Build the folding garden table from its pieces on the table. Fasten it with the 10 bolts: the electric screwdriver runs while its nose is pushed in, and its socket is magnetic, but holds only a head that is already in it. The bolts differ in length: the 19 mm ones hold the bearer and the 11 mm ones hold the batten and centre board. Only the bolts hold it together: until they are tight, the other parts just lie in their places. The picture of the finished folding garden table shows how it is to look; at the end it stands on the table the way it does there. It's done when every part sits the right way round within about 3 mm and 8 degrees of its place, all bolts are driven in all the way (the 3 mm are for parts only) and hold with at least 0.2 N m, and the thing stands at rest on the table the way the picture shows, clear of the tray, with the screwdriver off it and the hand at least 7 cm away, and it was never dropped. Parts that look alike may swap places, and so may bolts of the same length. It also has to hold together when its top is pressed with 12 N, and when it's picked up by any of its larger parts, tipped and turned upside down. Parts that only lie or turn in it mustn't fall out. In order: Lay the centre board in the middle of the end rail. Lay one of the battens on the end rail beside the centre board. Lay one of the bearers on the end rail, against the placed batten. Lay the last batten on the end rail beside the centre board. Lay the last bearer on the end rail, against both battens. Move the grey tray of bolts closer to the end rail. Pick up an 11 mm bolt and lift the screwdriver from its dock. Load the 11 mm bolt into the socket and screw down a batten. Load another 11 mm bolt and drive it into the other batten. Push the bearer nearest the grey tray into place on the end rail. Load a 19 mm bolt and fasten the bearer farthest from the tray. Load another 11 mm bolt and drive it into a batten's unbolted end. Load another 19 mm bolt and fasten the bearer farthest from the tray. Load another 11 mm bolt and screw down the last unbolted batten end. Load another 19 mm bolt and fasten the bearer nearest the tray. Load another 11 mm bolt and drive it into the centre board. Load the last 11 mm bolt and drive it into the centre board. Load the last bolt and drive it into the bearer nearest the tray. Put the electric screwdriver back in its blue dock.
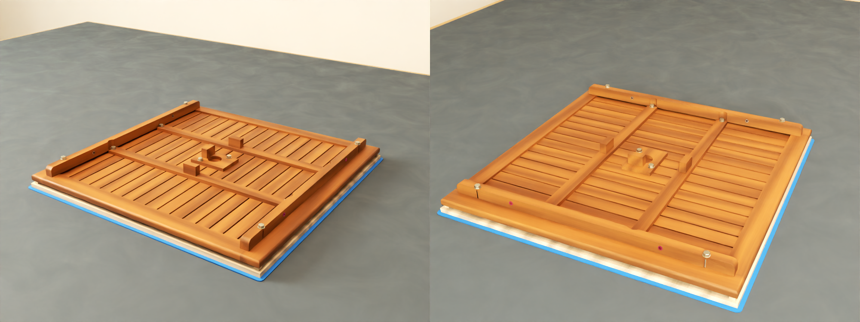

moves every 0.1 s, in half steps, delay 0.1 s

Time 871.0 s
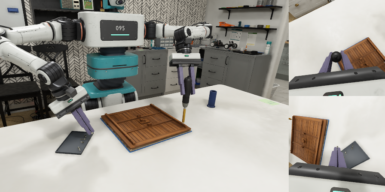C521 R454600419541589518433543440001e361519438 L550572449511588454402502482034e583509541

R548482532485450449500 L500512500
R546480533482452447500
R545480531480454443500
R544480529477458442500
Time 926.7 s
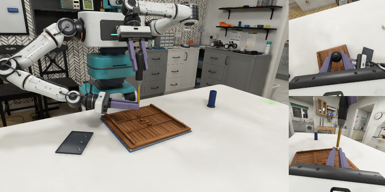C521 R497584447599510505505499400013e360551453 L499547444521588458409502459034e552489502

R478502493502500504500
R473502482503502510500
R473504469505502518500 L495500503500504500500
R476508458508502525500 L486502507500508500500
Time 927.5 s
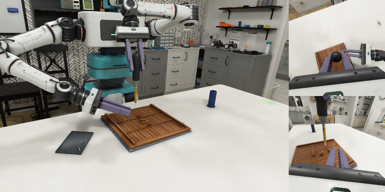C521 R488586434594535505502508400013e358531443 L495548446517589457405503468034e552490502

R485510467506504524500 L475506513503518501500e501500502
R487510466507504526500e527434470 L475506513503518501500
R484510468507504528500 L470508515503522501500
R476512470509506531500 L460512518501526502500
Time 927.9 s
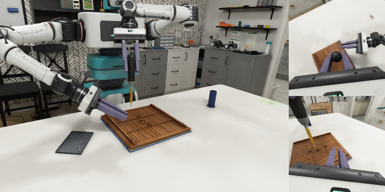C521 R484589427586552504497512401013e362518437 L489550449511590457402503482034e552491502

R471510470507508532500e545408479 L455512521501530502500
R467512470507508535500e545418486 L456514525503532501500
R461514473508510537500e534438492 L455516525503532501500
R451516475507512539500e523458497 L448516526500536500500
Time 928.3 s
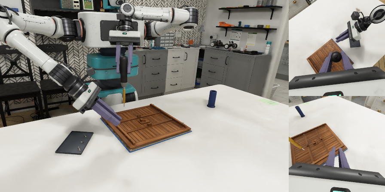C521 R478591421570571503488516402013e371500432 L481553453500590457400502505034e552493501

R444516479506512542500e521466498 L441516530498540501500
R435520484506514546500e521470498 L439520531496542502500
R416522494505518554500e520474499 L438524532496544502500
R399524505505520558500e518478500 L438530532496544502500
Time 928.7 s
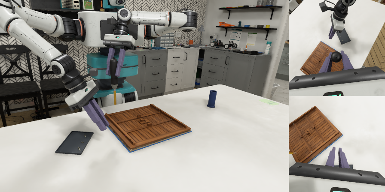C521 R464595416544590501473514405013e375492432 L468558459486589457407502536034e551496499

R397528514503520555500e514490497 L450530526496536502500
R406530519501516546500e506510495 L468526516496524502500
R427532519500512536500e503520492 L487520509
R449532515501508524500e503524492 L497512504
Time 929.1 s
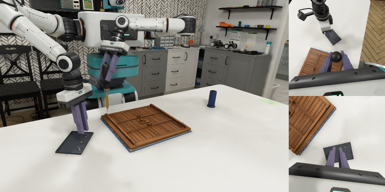C521 R443601419508600499457502410013e377490432 L459565463475588459417502556034e549502497

R475526508 L500504500
R490518503500502504500e500518496
R498508501
hold
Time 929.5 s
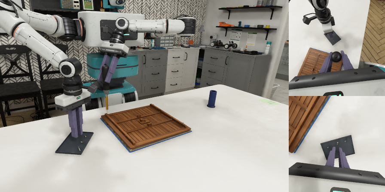C521 R438606420499600499454498411013e377495430 L459566463475588460417502556034e549503497

hold
R501500502 L501500502500502500500
hold
L500498500
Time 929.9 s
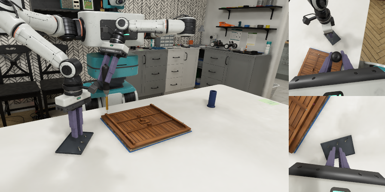C521 R438606420499600499454498411013e377495430 L459566463475588460418502557034e549503497

hold
hold
hold
hold
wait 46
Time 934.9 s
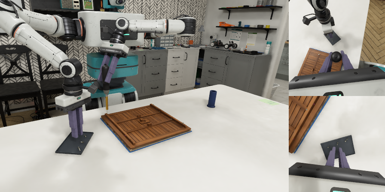C521 R438606420499600499454499411013e377495430 L459566463475588460418502557034e549503497

hold
hold
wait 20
R500502500500500500496 L500500500
R504506498 L500504500
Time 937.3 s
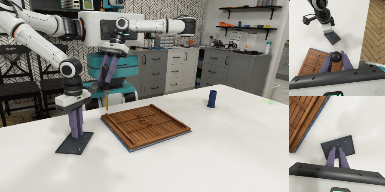C521 R438606420499600499454499411013e377495430 L459566463475588460418502557034e549503497

R507512496500504500495e503518496 L500508500
R510520497500506500504e502530495 L500510500
R510524497500506500500e504530494 L500506500
R509522495500504500500 L500502500
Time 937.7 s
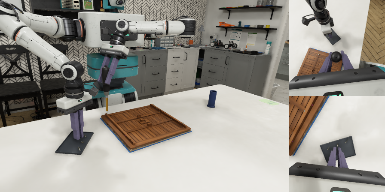C521 R440609420499600499452499412007e378499429 L459568463475588460418502557034e549504497

R505518497e503520496 L500502500
R502512499499502498500 L500502500
R500508500499502498492e494514501 L498504501
R500504500500500500500 L501506502
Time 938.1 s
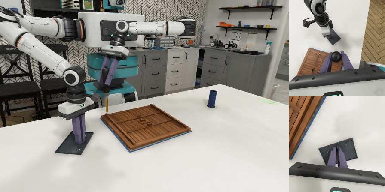C521 R441613419499600499450499413007e379503428 L459568463475588460418502557034e549505497

L501508502
L500508500
hold
hold
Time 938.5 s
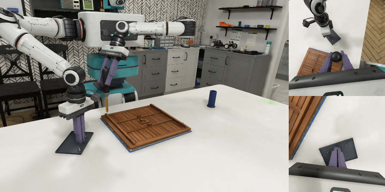C521 R441613419499600499450499413001e378504428 L459569463475588459418503557034e549505497

L502506499
L503506501
L501504502
R499504498 L499498503
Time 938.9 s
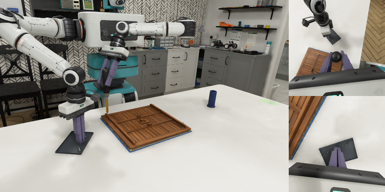C521 R441613419499600499450499413001e378504428 L459570463474588460418502557034e549506497

hold
L498496501
L499496498
hold
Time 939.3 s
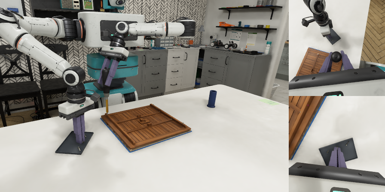C521 R441613419499600499450499413001e378504428 L459570463475588459418503557034e549505497

hold
hold
hold
hold
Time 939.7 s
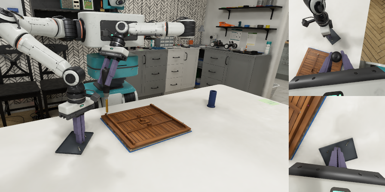C521 R441613419499600499450499413001e378504428 L459569463475588460418502557034e549505497

hold
hold
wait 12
R500502500 L500500500
R500496500e494506501 L500504500
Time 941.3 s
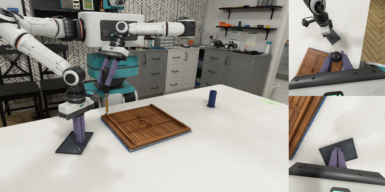C521 R441613419499600499450499413001e378504428 L459569463475588460418502557034e549505497

R500488500 L501508502
R503478501501498497500e478510509 L499510503
R512472505503492489500 L500512500
R521470510506486481500e459516516 L500510500
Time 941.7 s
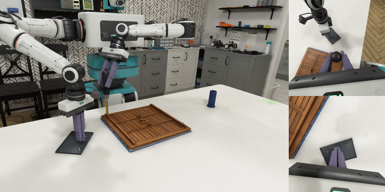C521 R442610419501600499451500413001e376506429 L459572463474588459418502557034e549507497

R534470514510480472500 L501510502
R545478522514472461500 L501512502
R555482528513466451500
R558480529510464445500 L500508500
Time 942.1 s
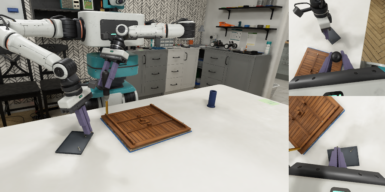C521 R448604423520598508466515407001e367509433 L459572463474588459418503557034e549507497

R558478529508464442500
R559476528506466441500 L501510502
R558474529503470440500
R555472528499472437500
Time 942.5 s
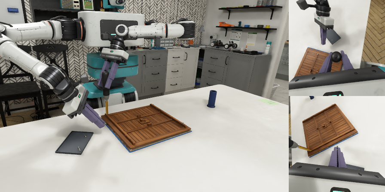C521 R462598430558577526506528404001e361515437 L459573463475588459418503557034e549507496

R554472526497474437500
R554472526494478436500
R550470524493482438500 L500510500
R541472519491486444500
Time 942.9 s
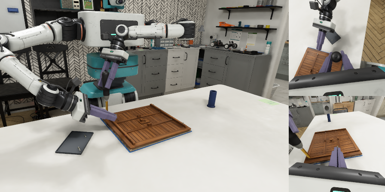C521 R472593435580548536532518407001e361525439 L459573463475588459418503557034e549507496

R532478515492490454500
R522486511495494469500
R513492507498496483500
hold
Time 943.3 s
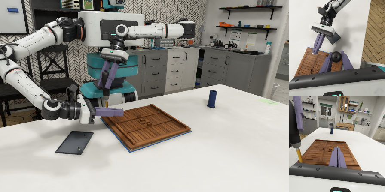C521 R479588439589520542543500410001e364536440 L459573463475588459418503557034e549507496

R500500500499500498500 L503510501
hold
hold
hold
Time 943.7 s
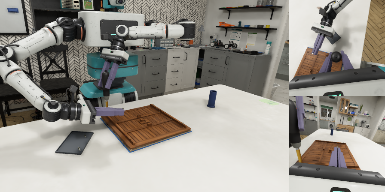C521 R480588439589518542543498410001e365537440 L459573463474588459418502557034e549507497

L501510502
hold
hold
L500510500
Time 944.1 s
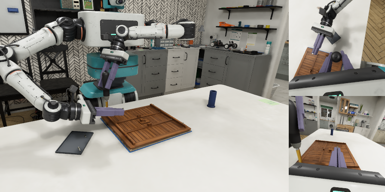C521 R480588439589519542543498410001e365537440 L459573463474588459418503557034e549507497

hold
hold
hold
hold
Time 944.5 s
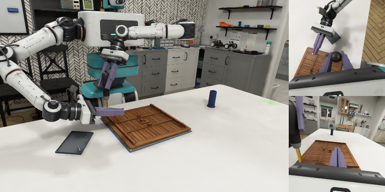C521 R480588439589519542543498410001e365537440 L459573463475588459418503557034e549507496

L500510500
hold
hold
hold
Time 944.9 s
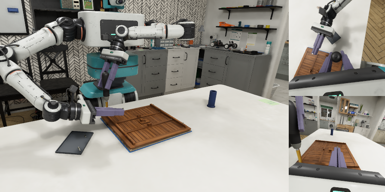C521 R480588439589519542543498410001e365537440 L459573463475588459418503557034e549507496

hold
L501510502
hold
hold
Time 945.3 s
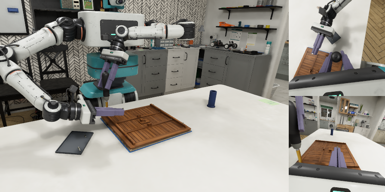C521 R480588439589519542543498410001e365537440 L459574463475588459418503557034e549507496

hold
L502510499
hold
hold
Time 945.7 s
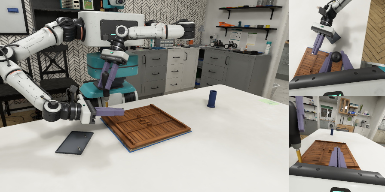C521 R480588439589519542543498410001e365537440 L459574463474588459418502557034e549507496

hold
hold
L503510501
hold
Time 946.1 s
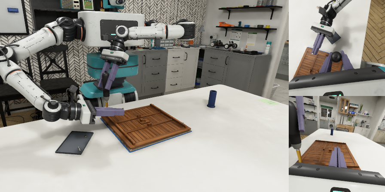C521 R480588439589519542543498410001e365537440 L459574463474588460418502557034e549508497

hold
L500510500
hold
hold
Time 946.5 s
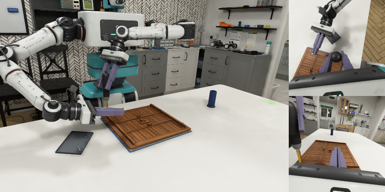C521 R480588439589519542543498410001e365537440 L459574463474588459418502557034e549508497

hold
hold
hold
hold
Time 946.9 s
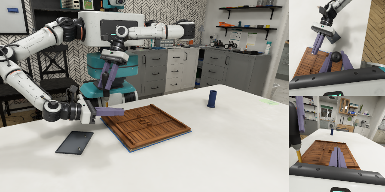C521 R480588439589519542543498410001e365537440 L459574463475588459417502556034e549508496

L501508502502502499500
hold
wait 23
L501506502
L501500502
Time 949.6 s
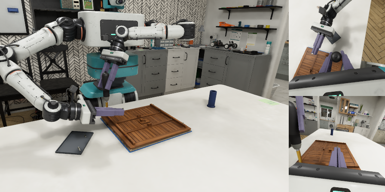C521 R480588439589519542543498410001e365537440 L459574463475588460418502557034e549508496

L501492502
L503482501502498499500
L512464496502494499500
L526450489502488499500
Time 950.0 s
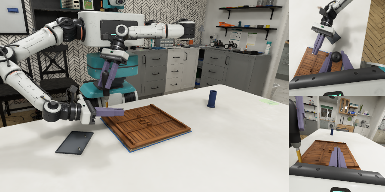C521 R480588439589518542543499410001e365537440 L459572463475588460417502556034e549506497

L546448476502478499500
R503502501 L563450465502468499500
R512502505500498500500 L577454458502460499500
R519504511500496500500e519504488 L588458453501456497500
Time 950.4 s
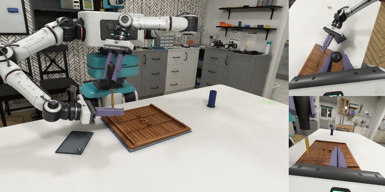C521 R480588439589518542543498410001e365537440 L468561459482589458409502542034e553500500

R529506512500494500500 L592458451499454498500
R537504515502492499500 L588458453497454499500
R541502519502494499500 L580462459497460499500
R542498521499496498500 L569468467497466499500
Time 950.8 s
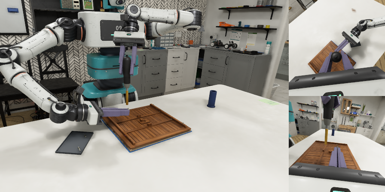C521 R486589442587518546547499412001e371539438 L487552449498589455400502509034e557494505

R537496519 L548476475497476499500
R529496517 L530486485497484499500
R519496511 L512494494
R512498505
